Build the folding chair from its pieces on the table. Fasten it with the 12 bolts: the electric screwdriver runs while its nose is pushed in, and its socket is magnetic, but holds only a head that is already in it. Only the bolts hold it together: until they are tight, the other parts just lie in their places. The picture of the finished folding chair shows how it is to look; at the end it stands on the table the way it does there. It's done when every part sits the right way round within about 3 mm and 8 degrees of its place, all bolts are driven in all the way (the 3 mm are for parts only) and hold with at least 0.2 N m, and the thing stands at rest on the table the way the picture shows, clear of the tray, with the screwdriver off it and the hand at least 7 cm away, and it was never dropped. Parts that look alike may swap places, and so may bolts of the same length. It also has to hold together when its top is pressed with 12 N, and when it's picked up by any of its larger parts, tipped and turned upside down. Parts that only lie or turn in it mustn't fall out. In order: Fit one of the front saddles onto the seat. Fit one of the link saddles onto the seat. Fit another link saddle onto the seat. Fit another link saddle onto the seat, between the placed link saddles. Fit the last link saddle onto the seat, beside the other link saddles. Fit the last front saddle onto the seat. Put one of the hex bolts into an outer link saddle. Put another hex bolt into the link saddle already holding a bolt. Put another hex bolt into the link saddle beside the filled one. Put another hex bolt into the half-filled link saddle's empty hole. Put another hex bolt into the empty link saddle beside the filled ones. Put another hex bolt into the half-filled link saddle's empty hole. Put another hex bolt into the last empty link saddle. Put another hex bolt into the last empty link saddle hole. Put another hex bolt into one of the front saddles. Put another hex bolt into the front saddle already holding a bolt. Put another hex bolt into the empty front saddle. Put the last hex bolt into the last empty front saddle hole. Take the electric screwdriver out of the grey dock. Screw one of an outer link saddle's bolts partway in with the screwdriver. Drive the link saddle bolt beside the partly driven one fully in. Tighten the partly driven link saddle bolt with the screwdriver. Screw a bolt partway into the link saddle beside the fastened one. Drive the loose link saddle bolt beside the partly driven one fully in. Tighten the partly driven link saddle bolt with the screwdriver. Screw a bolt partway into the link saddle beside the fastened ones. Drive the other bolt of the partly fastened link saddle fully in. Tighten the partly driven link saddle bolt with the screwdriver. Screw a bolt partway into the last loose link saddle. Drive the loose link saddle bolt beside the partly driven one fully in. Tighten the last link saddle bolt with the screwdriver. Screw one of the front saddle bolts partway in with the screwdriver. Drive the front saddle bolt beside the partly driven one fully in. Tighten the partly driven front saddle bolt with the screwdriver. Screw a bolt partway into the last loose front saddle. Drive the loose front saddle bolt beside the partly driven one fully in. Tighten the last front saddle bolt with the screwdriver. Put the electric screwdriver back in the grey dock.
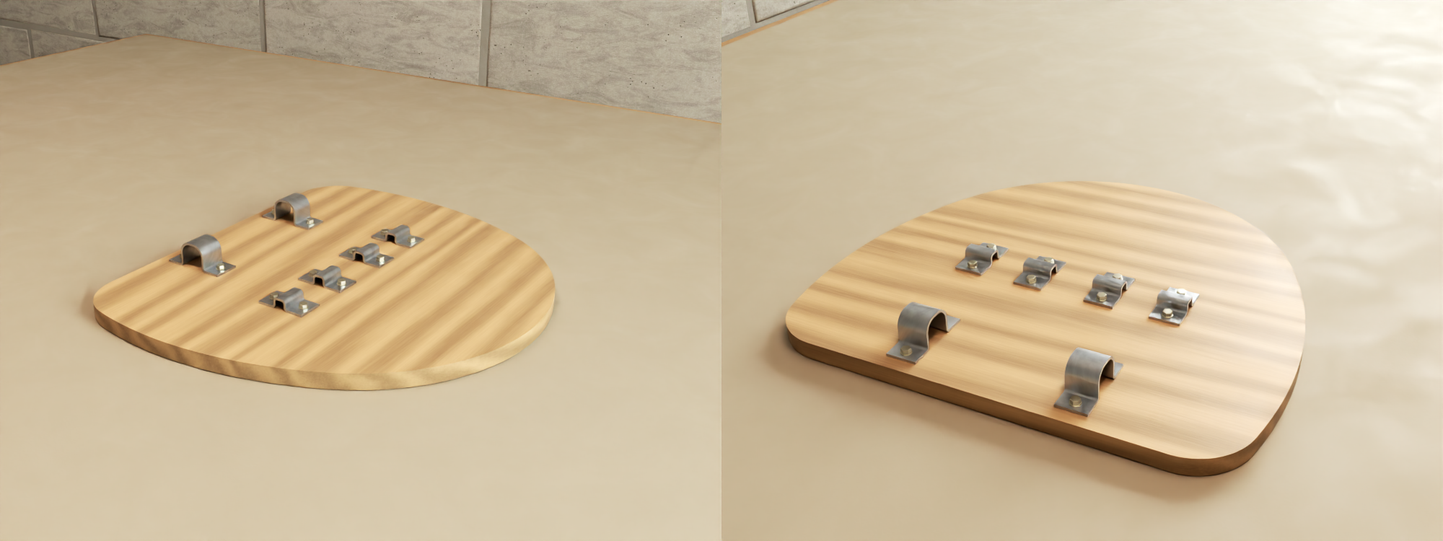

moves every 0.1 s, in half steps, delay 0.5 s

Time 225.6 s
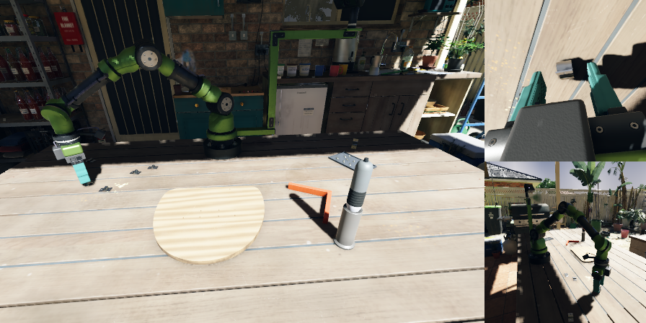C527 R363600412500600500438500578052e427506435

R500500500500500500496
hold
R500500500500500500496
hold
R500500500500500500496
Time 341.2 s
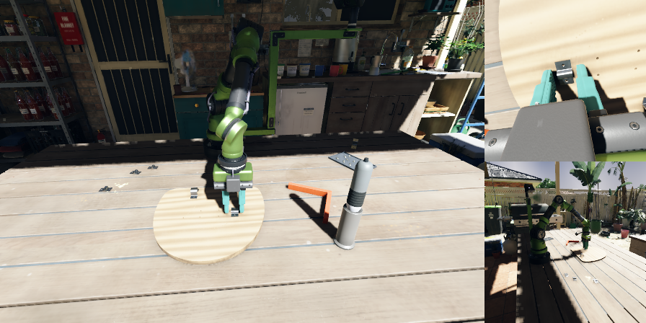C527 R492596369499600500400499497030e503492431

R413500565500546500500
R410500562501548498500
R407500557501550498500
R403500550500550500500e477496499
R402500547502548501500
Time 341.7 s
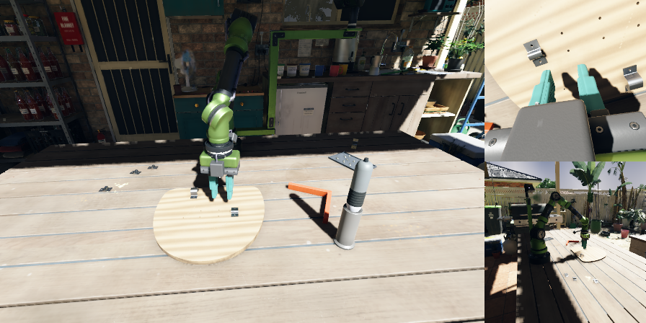C527 R478593382500600499403500526052e498485438

R404500546502546501500
R405500547502546501500
R405500550500544500500
R409500555500542500500
R413500562499542502500
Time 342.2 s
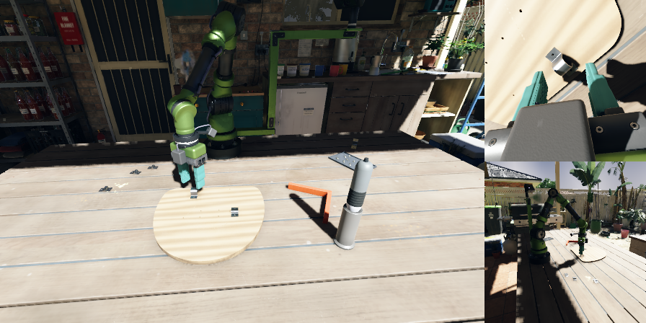C527 R455593395500600499422501562052e490483440

R424500569500542503500
R436500579502542501500
R448502590500540500500
R458504593500540500500e469498505
R464508586500536500500
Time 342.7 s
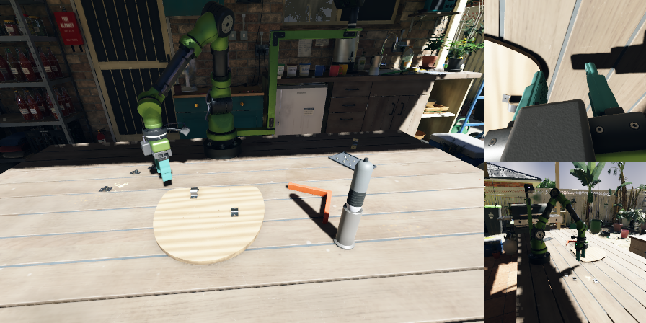C527 R428593411500600499457501590052e480483436

R470510567502528501500
R477512547502518501500
R488512526502510501500
R496510510500504500500
R499504502
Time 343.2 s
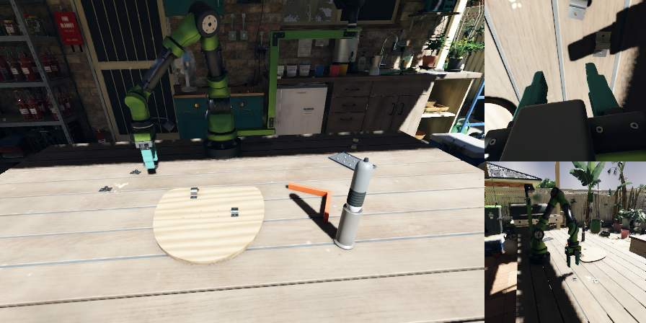C527 R415593432500600499490501600052e470483437

hold
hold
hold
hold
hold
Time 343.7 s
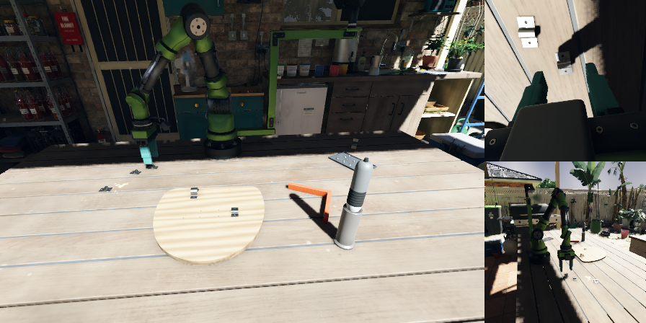C527 R411596441500600500502500600052e466484436

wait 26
R500504500500500500496
R500514500
R500524500
R500534500
R500532500500502500496
R499524502
R500512503500500500496
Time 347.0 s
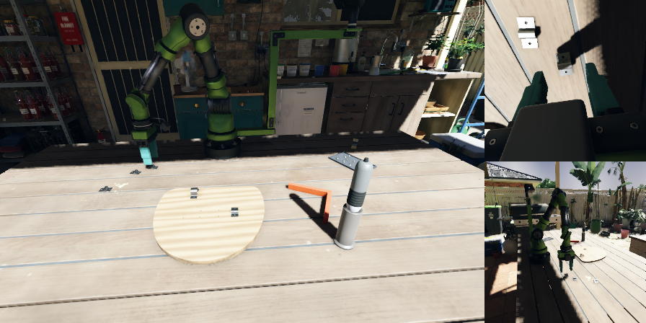C527 R411597441500600500502501600052e465485436

hold
R500500500500500500496
hold
R500500500500500500496
hold
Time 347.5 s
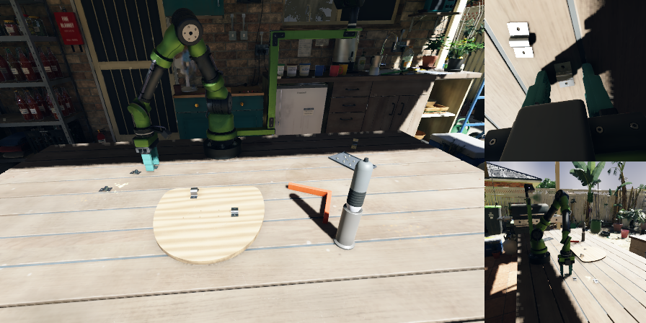C527 R411604441500600500503500600040e461488432

R500500500500500500496
hold
R500500500500500500496
hold
R500500500500500500496
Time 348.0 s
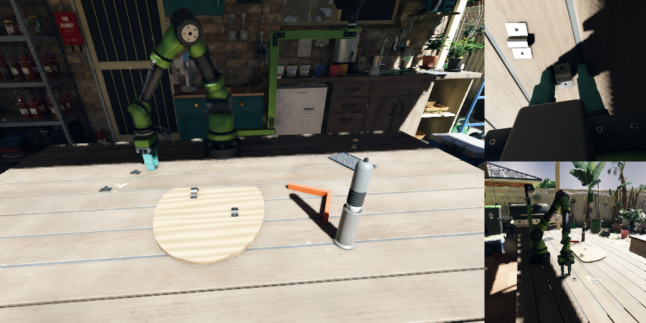C527 R411604441500600500503500600032e461488432

hold
R500500500500500500496
hold
hold
hold
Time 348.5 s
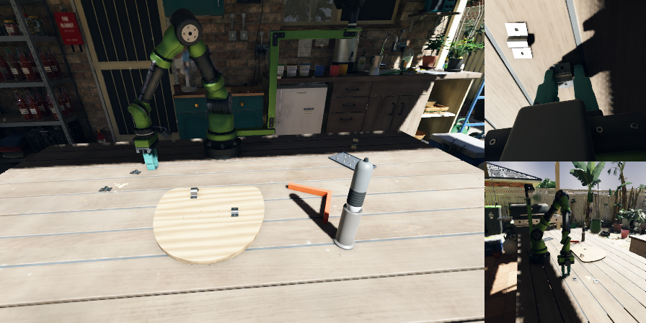C527 R411604441500600500503500600020e461488432

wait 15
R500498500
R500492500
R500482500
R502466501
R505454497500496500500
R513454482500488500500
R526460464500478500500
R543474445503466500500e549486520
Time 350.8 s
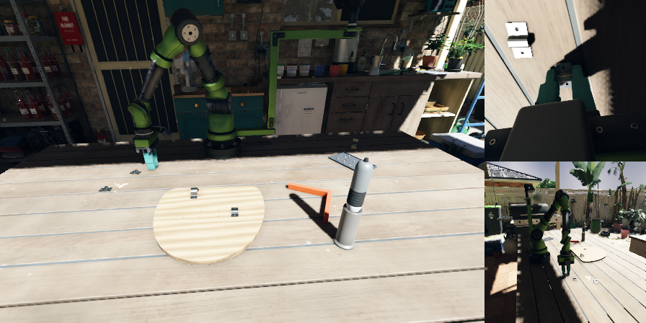C527 R411603441500600500503500600020e462487433

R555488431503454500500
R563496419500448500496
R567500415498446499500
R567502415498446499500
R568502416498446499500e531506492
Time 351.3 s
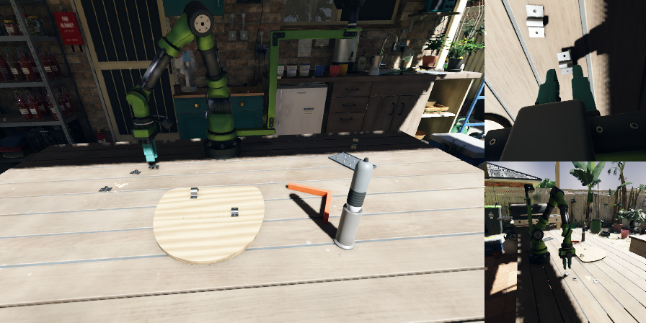C527 R416592434500600500487500599016e473481441

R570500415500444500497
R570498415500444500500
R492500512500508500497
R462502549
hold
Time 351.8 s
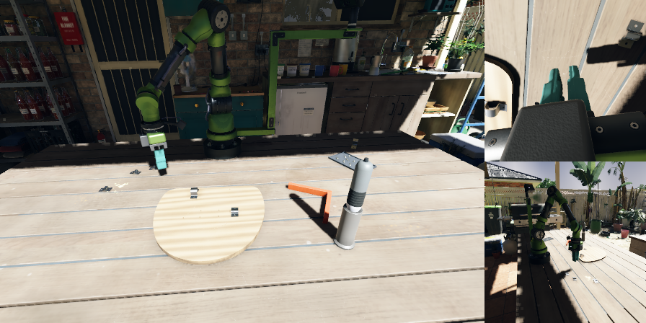C527 R432592414500600500445500584012e482481442

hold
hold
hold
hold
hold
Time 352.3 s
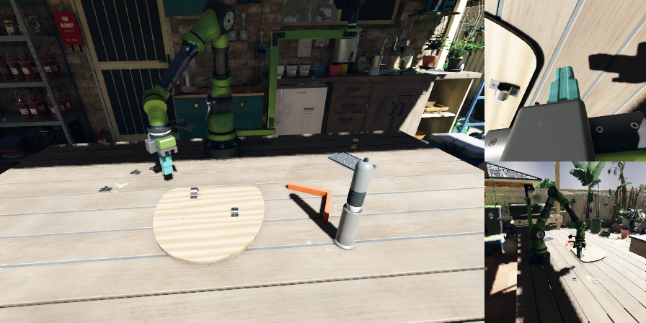C527 R437592408499600500435499576000e483481441

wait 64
R499500502500500500540
R492500509500506500540
R481500521500514500540
R467500540500524500540
R455498557500534500538
R445500572500544500500
R438502579500548500500e473502492
R440506580500550500500
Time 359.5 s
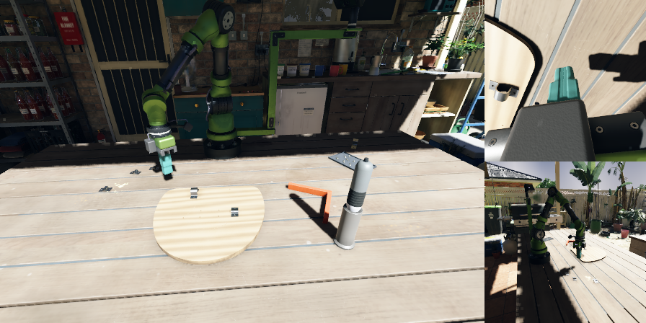C527 R435592410499600500438499578007e482481441

R445510574500546500500
R456514560500536500500
R467516540500524500500
R480514520500512500500
R491510508
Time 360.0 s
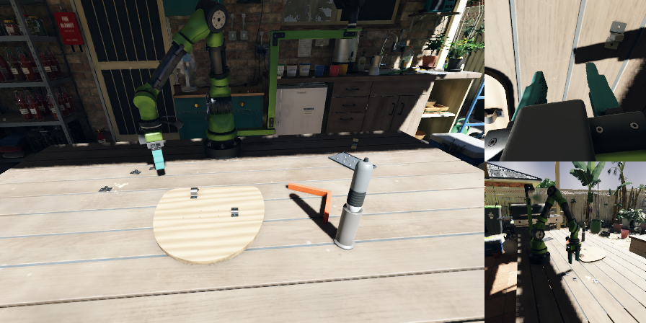C527 R422592427500600500470500595052e475481441

R499504502502502501500
R500502500
hold
hold
hold
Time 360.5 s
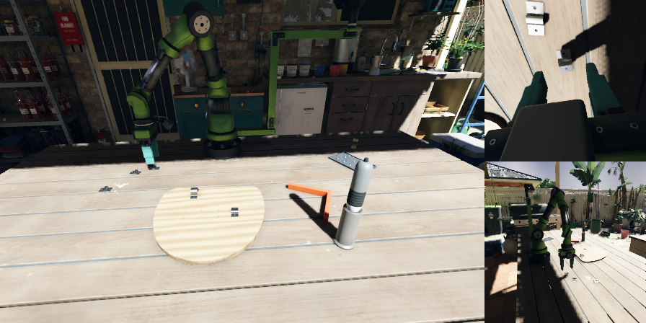C527 R413596439501600500494500600052e468483437

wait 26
R500500500500500500496
R500508500
R498518499
R498530499
R501536498497500500496
R500530500
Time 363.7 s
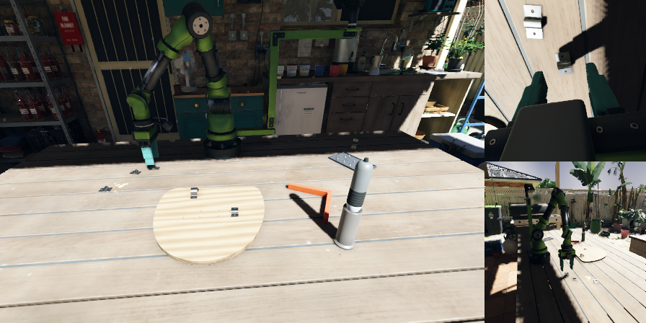C527 R413596439500600500495500600052e468483437

R498518499500500500496
hold
R501502498500500500496
R500500500
R500500500500500500496
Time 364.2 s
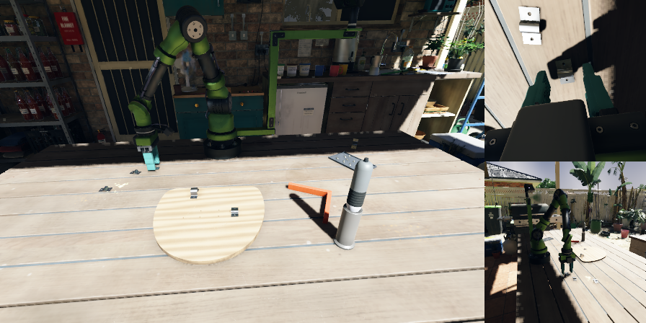C527 R412603439500600499495501600040e463486434

hold
R500500500500500500496
hold
R500500500500500500496
hold
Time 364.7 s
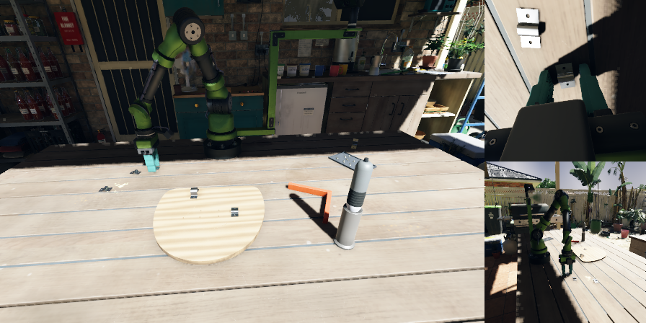C527 R412604438500600500495500600032e462487433

R500500500500500500496
hold
R500500500500500500496
hold
R500500500500500500496
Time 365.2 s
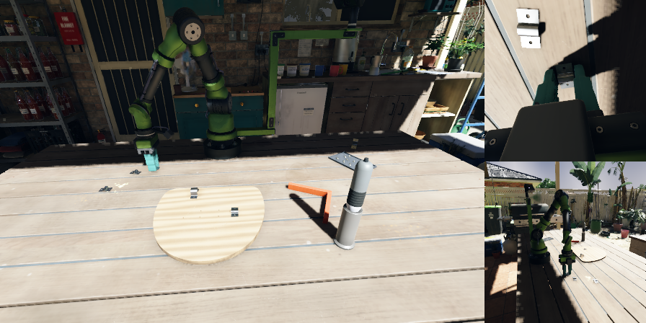C527 R412604438500600500495500600024e462487433

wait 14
R500496500
R499488502
R499476502
R500464500
R507456492500494500500
R517454478500486500500e543480524
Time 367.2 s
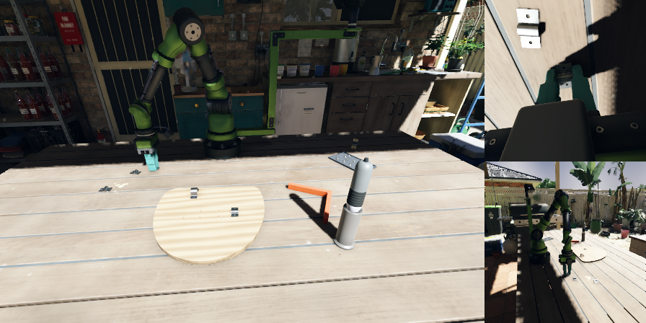C527 R412604439500600500495500600020e462487433

R530464460500476500500
R546482442501464498500
R556494430501454498500
R563498419500450500500
R566498416500448500500
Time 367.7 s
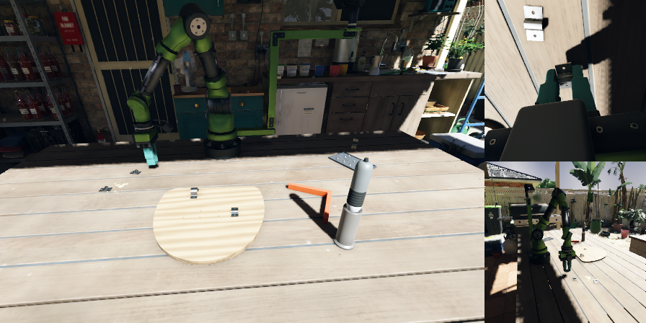C527 R413595438500600499492501600020e470482439

R567500418500448500500
R566500419498448499500
R566500419498446499500
R567498418498446499500
R569498419500448500500
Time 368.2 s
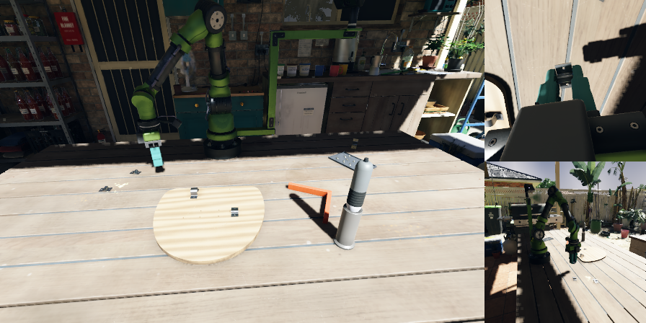C527 R427592420500600500456500590020e480480442

R567500421500448500500
R569502419498448499500e527520473
R567504421498448499500
R564506421500448500500
R556508427500454500500
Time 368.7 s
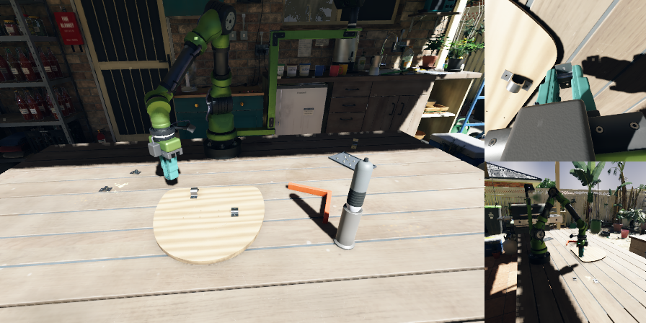C527 R445591398500600500418500558020e486482439

R547514440498464499500
R531520458498474499500
R515526476497486500500
R505524488499494502500
R501518498500498500500
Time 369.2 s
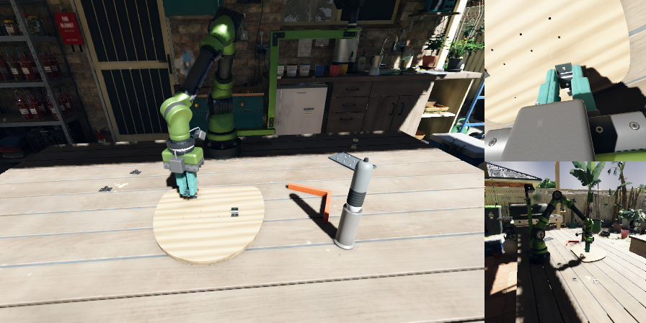C527 R463592377500600501401499513020e492489431

R500510500
hold
hold
hold
hold
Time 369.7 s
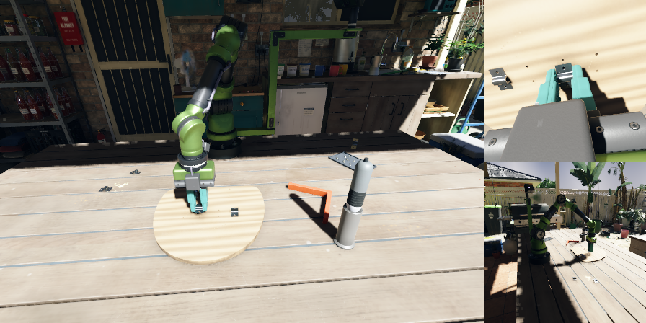C527 R469598369500600500400500496020e493493425

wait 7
R500502500
R500504500
R500506500
R498508499
R498508499
R501508498
R501506498
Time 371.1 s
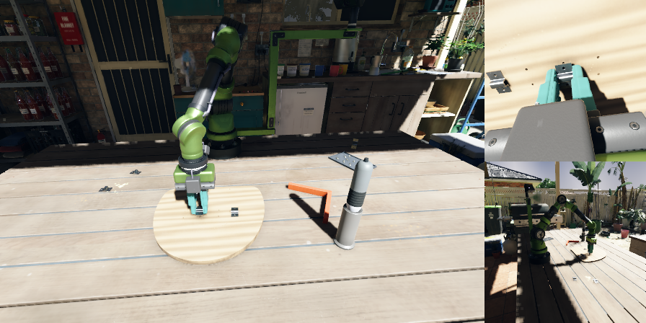C527 R469599369500600500400500496020e493493425

R500504500
R500500500
hold
hold
hold
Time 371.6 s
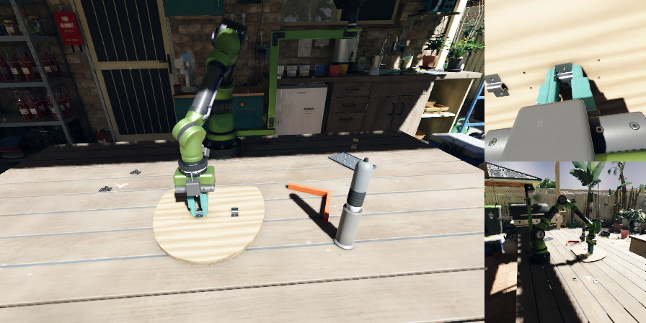C527 R469601369500600500400500496020e493494424

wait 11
R500500500500500500514
R500500500500500500510
hold
hold
hold
hold
hold
hold
hold
hold
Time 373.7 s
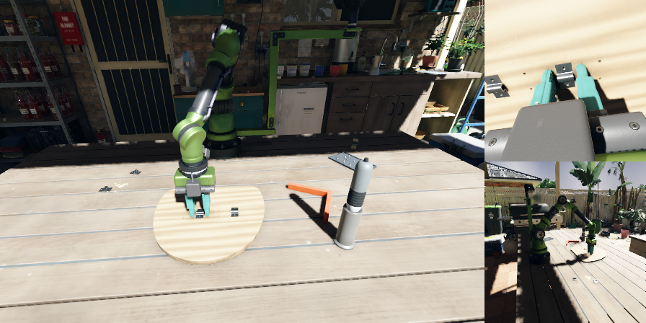C527 R469601369500600500400500496030e493494424

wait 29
R500498500
R500494500
R500488500
R500478500
R495472503500504500500
R482470508500510500500
R464474514500518500522
R445482521500528500500
R428490527500540500500
R417498536500548500500
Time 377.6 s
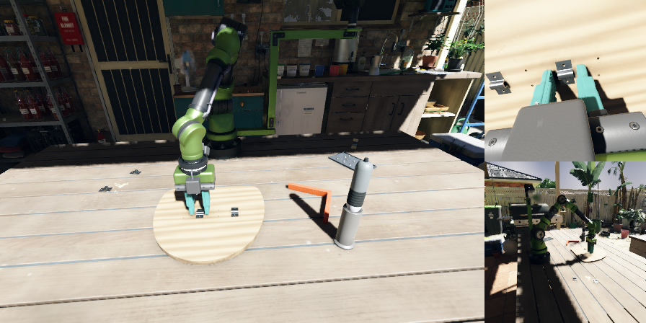C527 R469597369500600500400500496030e492492426

R412502542500552500500
R409500540500552500500
R410498538500552500500
R409496540500552500500e474510485
R408498538500552500500
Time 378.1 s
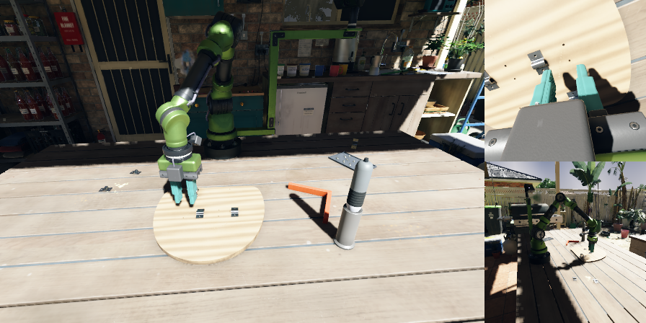C527 R455592374500600500402500522035e487490428

R405500536500552500500
R403502537502552501500
R403502540502552501500
R405500539500552500500
R405500539500552500500
